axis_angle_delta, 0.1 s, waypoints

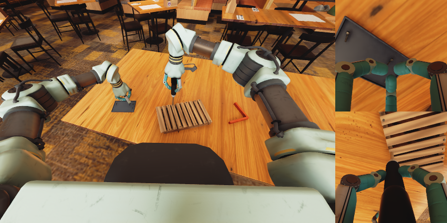R 564 -18 183, -1 2 -100, -87 49 2, 22, tips 0 -17 146, 23 9 146, -13 9 146. L 589 277 45, 12 -5 -99, 91 -39 13, 12, tips 0 14 133, 12 -7 133, -12 -7 132. Base. Camera 101 3 599, 58 1 -81, 2 -100 0

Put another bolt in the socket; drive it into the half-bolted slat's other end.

right position: 0.1 -0.1 0.1; rotation: -0.45 0.69 -0.57 0.1; gripper: 0.8; thumb: 0.2 1.6 -0.9; index: -3.0 -1.4 -1.8; middle: 2.3 -1.1 -1.4
left position: 0.0 0.0 0.0; gripper: 1.1; thumb: 0.0 0.0 0.0; index: 0.0 0.0 0.0; middle: 0.0 0.0 0.0
base: 0.0 0.0 0.0
